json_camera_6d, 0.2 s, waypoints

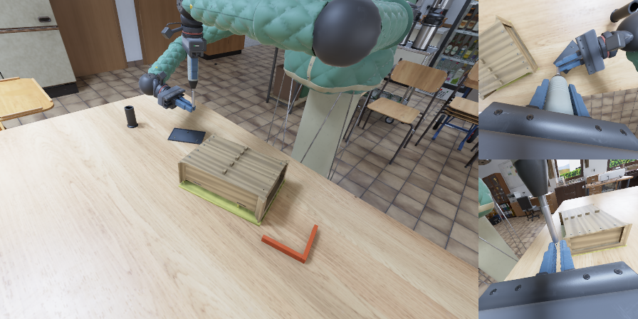R -190 -203 949, 84 50 -19, -47 52 -71, 9. L -166 -308 859, -11 77 63, -37 -62 69, 37. Base. Camera 621, 9 -77 -63
{"right": {"position": [-0.190, -0.203, 0.949], "rotation": [0.255, -0.689, -0.678, -0.471, 0.524, -0.710], "gripper": 0.009}, "left": {"position": [-0.166, -0.308, 0.859], "rotation": [-0.922, 0.157, -0.354, -0.372, -0.618, 0.693], "gripper": 0.037}, "base": [0.000, 0.000, 0.000]}

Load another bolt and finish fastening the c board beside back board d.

{"right": {"position": [-0.199, -0.207, 0.951], "rotation": [0.255, -0.689, -0.678, -0.471, 0.524, -0.709], "gripper": 0.009}, "left": {"position": [-0.159, -0.309, 0.852], "rotation": [-0.922, 0.157, -0.354, -0.372, -0.617, 0.694], "gripper": 0.027}, "base": [0.000, 0.000, 0.000]}
